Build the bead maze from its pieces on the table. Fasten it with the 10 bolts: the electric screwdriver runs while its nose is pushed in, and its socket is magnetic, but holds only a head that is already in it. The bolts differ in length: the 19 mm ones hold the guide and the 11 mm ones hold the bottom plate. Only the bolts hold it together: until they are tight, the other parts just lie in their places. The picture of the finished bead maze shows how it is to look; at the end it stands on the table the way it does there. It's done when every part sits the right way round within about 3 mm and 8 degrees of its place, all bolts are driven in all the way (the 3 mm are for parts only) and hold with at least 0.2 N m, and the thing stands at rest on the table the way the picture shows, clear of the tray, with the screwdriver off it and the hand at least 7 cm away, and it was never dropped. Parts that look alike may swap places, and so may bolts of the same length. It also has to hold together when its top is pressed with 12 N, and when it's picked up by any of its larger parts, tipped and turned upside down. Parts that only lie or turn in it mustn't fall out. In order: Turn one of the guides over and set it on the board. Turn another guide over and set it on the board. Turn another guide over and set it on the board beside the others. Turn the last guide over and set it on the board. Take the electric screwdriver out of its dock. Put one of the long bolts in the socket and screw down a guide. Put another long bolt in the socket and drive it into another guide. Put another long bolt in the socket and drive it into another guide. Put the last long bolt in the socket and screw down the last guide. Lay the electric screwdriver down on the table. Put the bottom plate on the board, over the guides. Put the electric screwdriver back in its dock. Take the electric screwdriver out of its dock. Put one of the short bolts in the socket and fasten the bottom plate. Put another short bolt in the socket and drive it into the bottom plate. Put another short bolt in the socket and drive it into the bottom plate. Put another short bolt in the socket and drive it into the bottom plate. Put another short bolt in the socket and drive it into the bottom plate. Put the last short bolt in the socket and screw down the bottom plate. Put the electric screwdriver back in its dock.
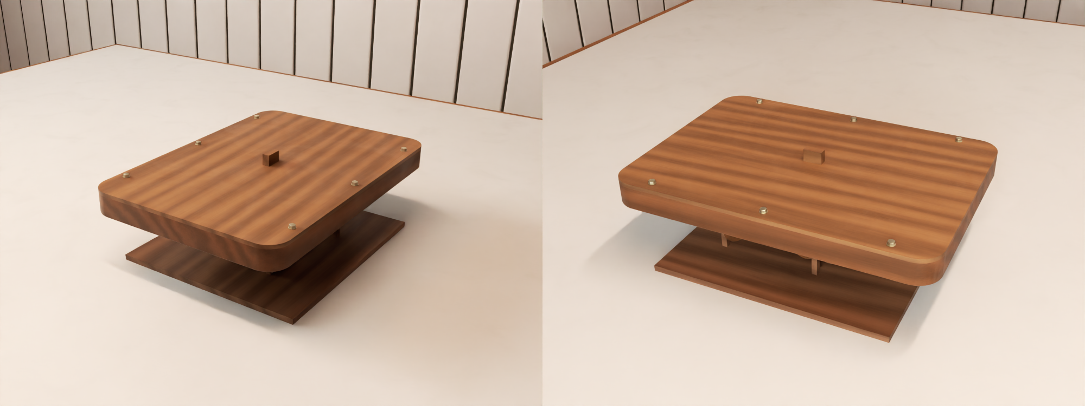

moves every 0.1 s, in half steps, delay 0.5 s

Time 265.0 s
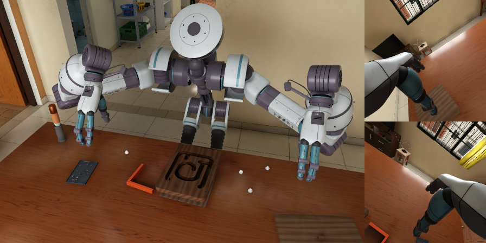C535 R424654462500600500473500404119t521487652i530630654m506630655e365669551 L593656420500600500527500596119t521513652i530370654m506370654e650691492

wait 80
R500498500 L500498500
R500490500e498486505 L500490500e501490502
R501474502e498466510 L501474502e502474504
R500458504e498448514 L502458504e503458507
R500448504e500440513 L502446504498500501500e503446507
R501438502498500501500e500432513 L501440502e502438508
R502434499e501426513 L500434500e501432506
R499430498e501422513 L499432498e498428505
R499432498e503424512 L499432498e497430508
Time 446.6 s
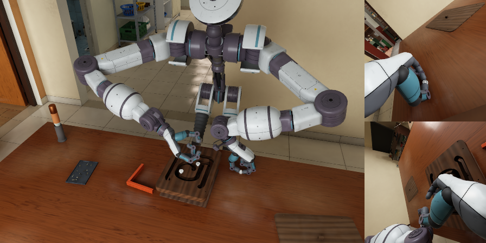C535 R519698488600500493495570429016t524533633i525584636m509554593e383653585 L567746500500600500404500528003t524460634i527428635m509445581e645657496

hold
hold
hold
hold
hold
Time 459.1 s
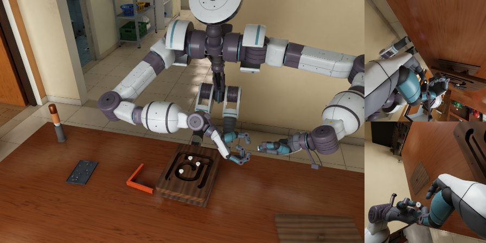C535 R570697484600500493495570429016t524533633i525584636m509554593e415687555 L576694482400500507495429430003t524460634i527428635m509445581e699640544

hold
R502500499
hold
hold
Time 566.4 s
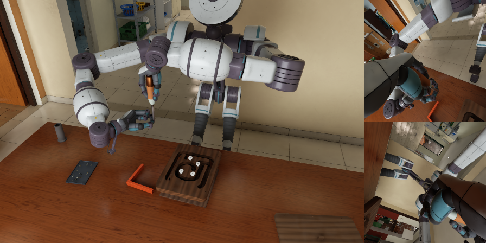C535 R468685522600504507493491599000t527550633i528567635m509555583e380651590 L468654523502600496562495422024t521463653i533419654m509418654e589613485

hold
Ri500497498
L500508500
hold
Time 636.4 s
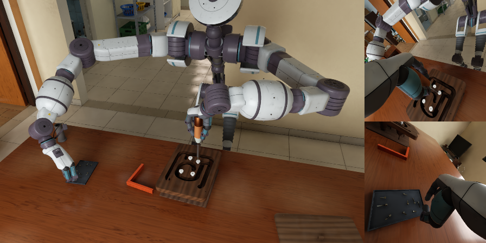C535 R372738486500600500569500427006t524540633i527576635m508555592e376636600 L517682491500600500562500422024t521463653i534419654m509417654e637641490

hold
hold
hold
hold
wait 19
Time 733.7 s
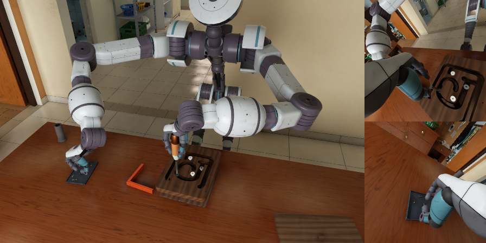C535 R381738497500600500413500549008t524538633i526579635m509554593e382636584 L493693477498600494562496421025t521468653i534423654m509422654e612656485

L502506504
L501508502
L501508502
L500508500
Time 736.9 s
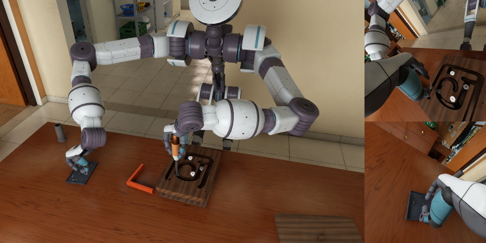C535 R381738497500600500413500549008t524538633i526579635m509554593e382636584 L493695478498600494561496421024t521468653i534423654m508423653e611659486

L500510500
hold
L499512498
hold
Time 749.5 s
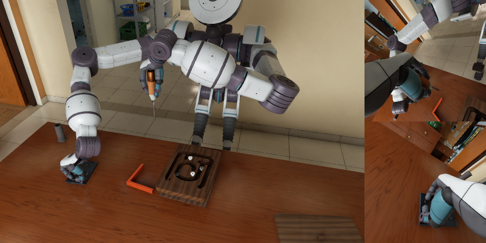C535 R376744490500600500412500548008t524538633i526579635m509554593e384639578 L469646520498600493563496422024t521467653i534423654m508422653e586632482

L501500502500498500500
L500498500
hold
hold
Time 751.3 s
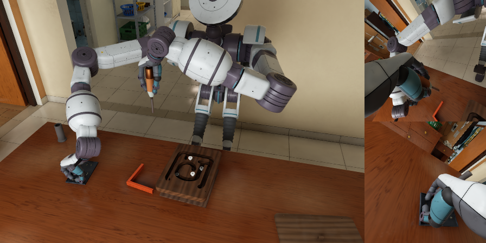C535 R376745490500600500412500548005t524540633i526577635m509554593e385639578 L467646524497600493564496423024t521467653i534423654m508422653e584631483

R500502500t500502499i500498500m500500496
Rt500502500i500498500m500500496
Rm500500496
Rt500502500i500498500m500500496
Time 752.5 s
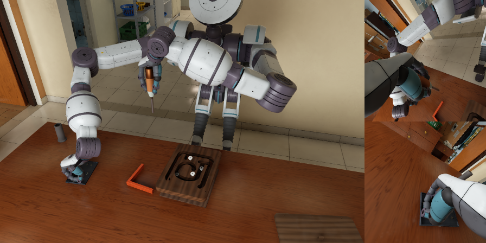C535 R376746490500600500412500548000t525550631i528568633m509554581e385640577 L467646524497600493564496423024t521467653i534423654m508422653e584631483

Rm500500502
Ri500499500m500500501
hold
hold
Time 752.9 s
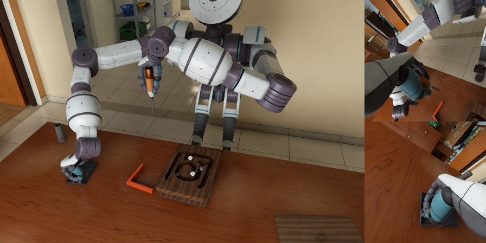C535 R376745490500600500412500548000t525550632i528568633m509555580e385640577 L467646524497600493564496423024t521468653i534423654m509422654e584631483

R501496502
R501488502
R500476500t500502500m500500499 Lm500513495
R500470500m500501498
R500478500
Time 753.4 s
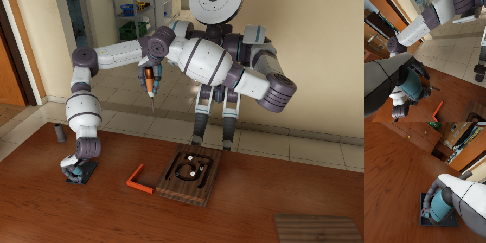C535 R376745490500600500412500548000t525550632i528567634m509555583e385640577 L467646524497600493564496423024t521468653i534423654m509422654e584631483

Ri500498499
R500500500
hold
Rm500499501
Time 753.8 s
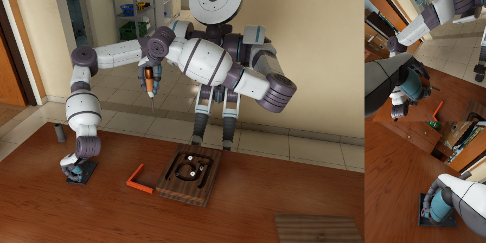C535 R376743490500600500412500548000t525550632i528567634m509555583e384639578 L467646523497600493564496423024t521468653i534423654m509422654e584631483

hold
hold
hold
hold
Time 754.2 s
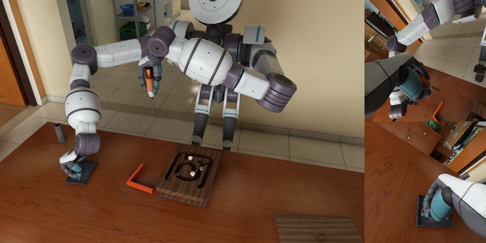C535 R376740490500600500412500548000t525551632i528567634m509556582e384638579 L467646524497600493564496423024t521468653i534423654m509422654e584631483

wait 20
Rt499501500
hold
hold
Lt502473492
hold
hold
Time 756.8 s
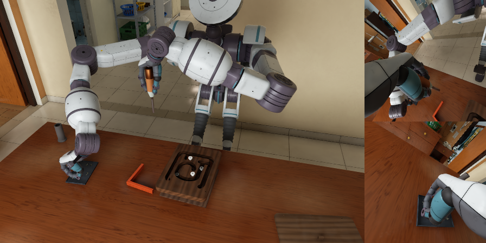C535 R376740490500600500412500548000t525551632i528567634m509555582e384638579 L467646524497600493564496423024t521468653i534423654m509422654e584631483

Rt500501499
hold
hold
Rt501501500
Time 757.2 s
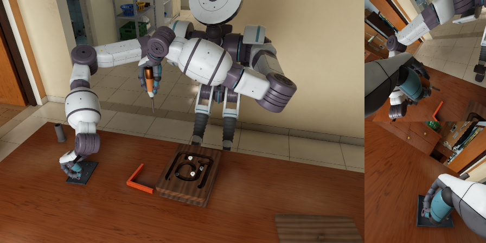C535 R376740490500600500412500548000t524551633i528567635m509555582e384638579 L467646524497600493564496423024t521468653i534423654m509422654e584631483

hold
hold
hold
hold
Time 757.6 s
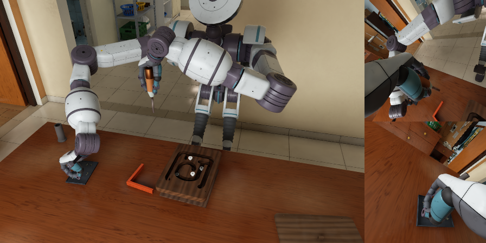C535 R376740490500600500412500548000t524551633i528567634m509555582e384638579 L467646524497600493564496423024t521468653i534423654m509422654e584631483

hold
hold
hold
hold
hold
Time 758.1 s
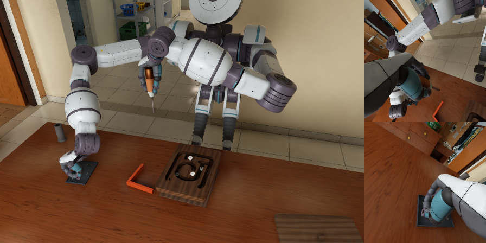C535 R376740490500600500412500548000t525550633i528567634m509555582e384638579 L467646524497600493564496423024t521468653i534423654m509422654e584631483

hold
hold
hold
hold
Lt501473492
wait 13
Li497512496
Lm499513494
hold
hold
hold
hold
hold
hold
hold
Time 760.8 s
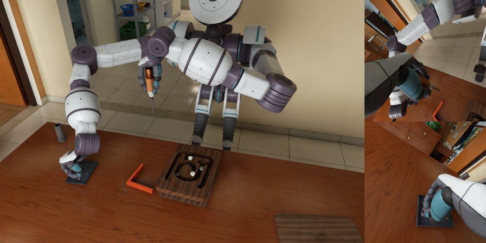C535 R376740490500600500412500548000t525550633i528567634m509555582e384638579 L467646524497600493564496423024t521468653i534423654m509422654e584631483

hold
hold
hold
hold
hold
Lt500473492
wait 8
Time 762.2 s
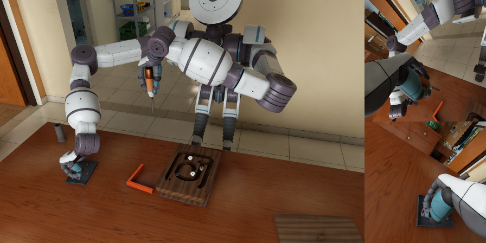C535 R376740490500600500412500548000t525550633i528567634m509555582e384638579 L467646524497600493564496423024t521468653i533423654m509422654e584631483

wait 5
R500498500
R500494500
R500482500
R501468502
R504454503501502497500
R511446504502504495500
R521444508503512488500
R535450513506518480500
R547456516507524472500
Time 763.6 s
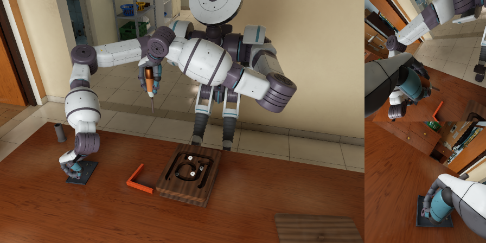C535 R376739490500600500412500548000t525550633i528567634m509555582e384637579 L467646523497600493564496423024t521468653i533423654m509422654e584631483

R557460518509526467500e499488503
R560464520511528466500
R561468522513528465500
R560468520513526465500
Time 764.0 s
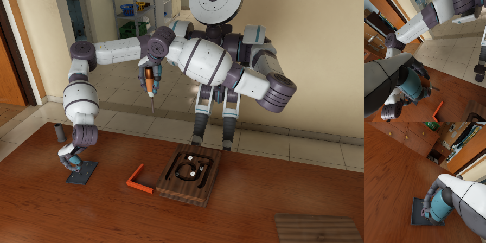C535 R378729491504600500414503551000t525550633i528567634m509555582e383633582 L467646524497600493564496423024t521468653i533423654m509422654e584631483

R558470521515524466500
R558472519515522466500
R558472519516522468500
R558474519516520468500
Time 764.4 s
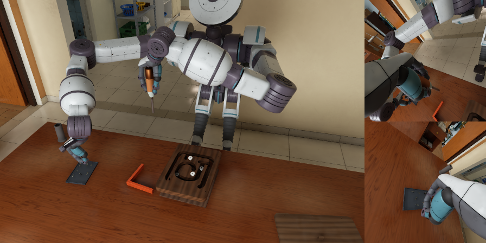C535 R390721495524597503426517566000t525551633i528567634m509555582e382631583 L467646524497600493564496423024t521468653i533423654m509422654e583632483

R558474519516520468500e502504499
R558476519518518467500 Li498512496
R558474519519518469500
R557480522519516469500
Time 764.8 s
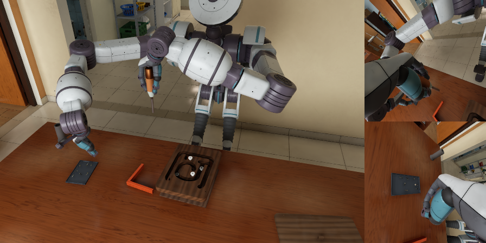C535 R403714499546589505444525579000t525551633i528567634m509555582e382632584 L467646524497600493564496423024t521468653i533423654m509422654e583631483

R556474520519514469500 Lt500473492
R557476522519514469500
R557476522519514469500
R557474522519512469500
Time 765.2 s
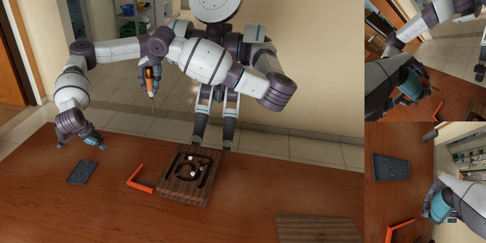C535 R415707503564577506461526588000t525551633i528567634m509555582e382633584 L467645524497600493564496423024t521468653i533423654m509422654e584630483

R558476524521510468500e496512506
R558476526521510468500
R557474527520508467500
R557470528520508467500
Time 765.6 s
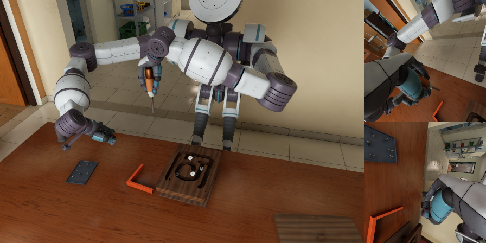C535 R428702507578562507475520595000t525551633i528567634m509555582e381636585 L467646523497600493564496423024t521468653i534423654m509422654e584630483

R560474534520506467500
R562476533520506467500
R561476531521504468500e498518510
R557480528518504472500
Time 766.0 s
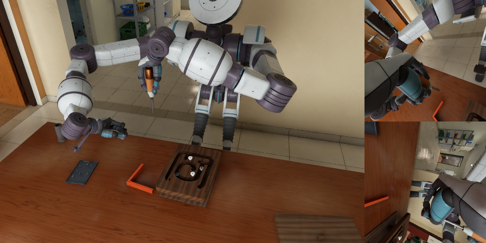C535 R440697512590544507486511598000t525551633i528567634m509555582e380639587 L467647524497600493564496423024t520468653i534423654m509422654e584632483

R557482522513502476500
R551488516508502483500
R544492510505500491500
R533494504
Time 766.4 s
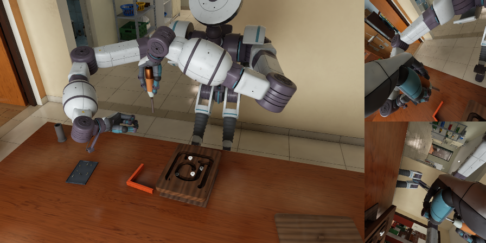C535 R452689518597522507492501600000t525551633i528567634m509555582e379643590 L467646524497600493564496423024t520468653i534423654m509422654e584631483

R523498502e502496495
R512498501
R505500502
hold
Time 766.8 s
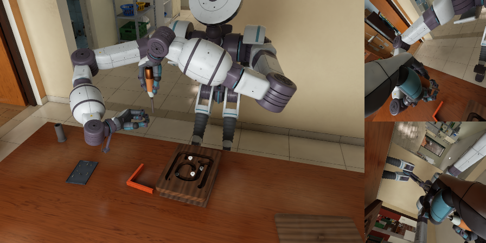C535 R464685523600506507493492599000t525551633i528567634m509555582e379646591 L467646524497600493564496423024t520468653i534423654m509422654e584631483

hold
L500498500
hold
hold
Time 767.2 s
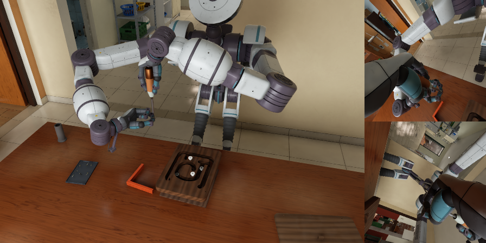C535 R469684523600504507493491599000t525551633i528567634m509555582e380646590 L467646524497600493564496423024t520468653i534423654m509422654e584631483

hold
hold
hold
hold
hold
hold
hold
hold
hold
Lt501473492
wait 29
Lm500513495
hold
hold
Lm499513495
hold
hold
hold
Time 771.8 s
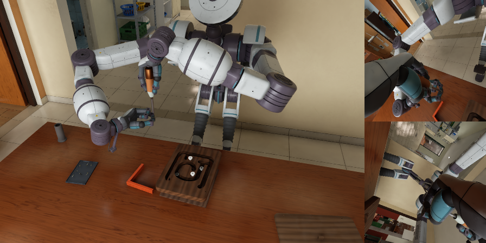C535 R469684524600504507493491599000t525551633i528567634m509555582e380646590 L467646524497600493564496423025t521468653i534423654m509422654e584631483

hold
L503506501
L504516503
L505522502
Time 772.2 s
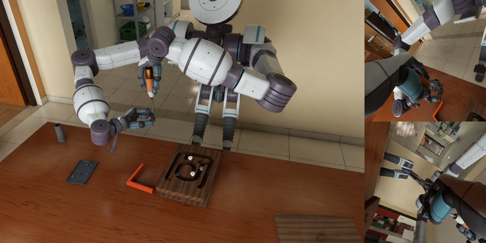C535 R469684524600504507493491599000t525551633i528567634m509555582e380646590 L467646524497600493564496423024t521467653i534423654m508422654e584631483

L504518500
L502510499
R500498500
hold
L501498502
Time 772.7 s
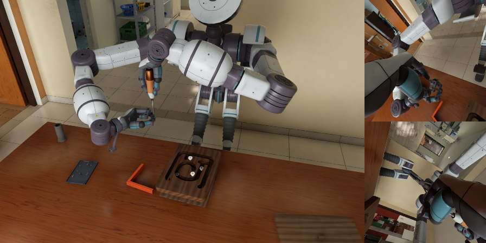C535 R469684524600504507493491599000t525551633i528567634m509555582e380646590 L467648524497600493564496423024t521467653i534423654m508422654e584632483

hold
L500500500
Ri500498499 L500504500
L500508500
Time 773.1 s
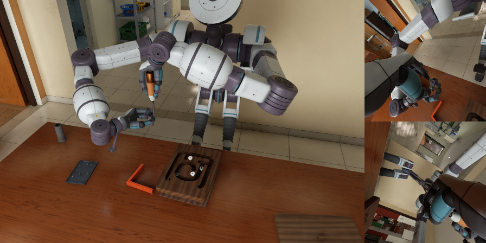C535 R469684523600504507493491599000t525551633i528567634m509555582e380646590 L468651524497600493564496423024t521467653i534423654m508422654e585634482

L501510502
L501512502
L500512500
L500510500t502473492
L500508500
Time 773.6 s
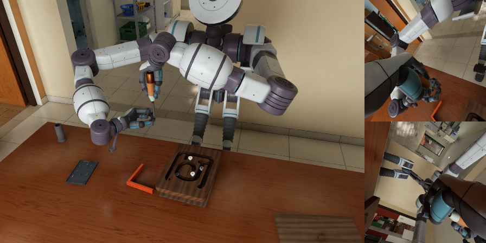C535 R469684523600504507493491599000t525551633i528567634m509555582e380646590 L468651524497600493564496423024t521467653i534423654m508422654e585634482

hold
L502506499
Rt498501500 L502508499
L500508500
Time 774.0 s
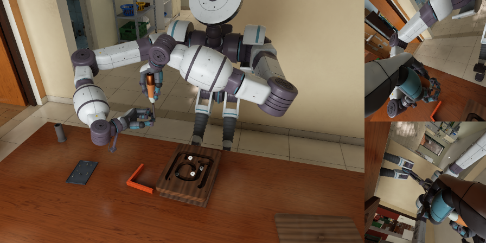C535 R469684524600504507493491599000t526550633i528567635m509555582e380646590 L468653524497600493564496423024t520467653i534423654m508422654e586635482

hold
L500508500
L500508500t501473492
hold
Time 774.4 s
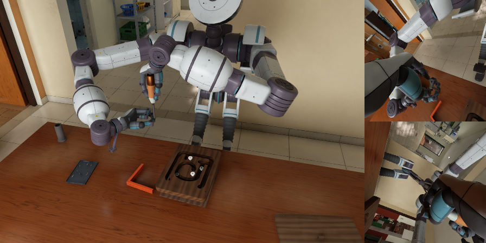C535 R469684524600504507493491599000t526550633i528567635m509555582e380646590 L468654524497600493564496423024t521467653i534423654m508422654e586635482

hold
L500508500
hold
hold
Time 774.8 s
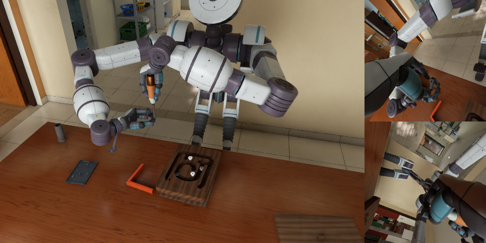C535 R469684524600504507493491599000t526550633i528567635m509555582e380646590 L468654524497600493564496423024t521467653i534423654m508422654e586636482

L500508500
hold
hold
R500496500
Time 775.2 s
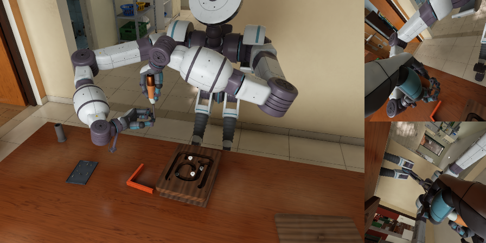C535 R469684524600504507493491599000t526550633i528567635m509555582e380646590 L468654524497600493564496423024t521467653i534423654m508422654e586636482

hold
hold
L500508500
Le504500500
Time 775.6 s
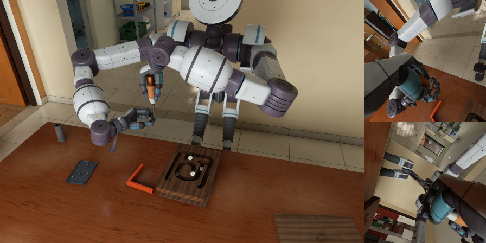C535 R469684524600504507493491599000t526550633i528567635m509555582e380646590 L468655524497600493564496423024t521467653i534423654m508422654e586636482

L500502500
L500496500
L500492500
L500490500
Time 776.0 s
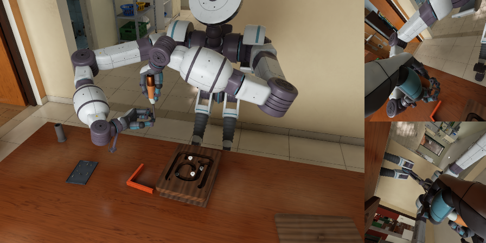C535 R469684524600504507493491599000t526550633i528567635m509555582e380646590 L468655524497600493564496423024t521467653i534423654m508422654e586636482

L500492500
hold
L501502502
L501508502
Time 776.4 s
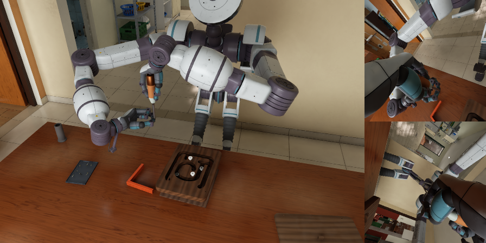C535 R469684523600504507493491599000t526550633i528567635m509555582e380646589 L468654524497600493564496423024t521468653i534423654m508422654e586635482

L500512500
L500512500
hold
Rt498501499 L500506500
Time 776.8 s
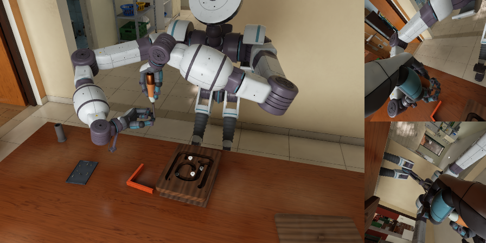C535 R469684523600504507493491599000t525550633i528567635m509555582e380646589 L468653524497600493564496423024t521467653i534423654m508422654e586634482

L500502500
L500496500
L500484500
L500472500
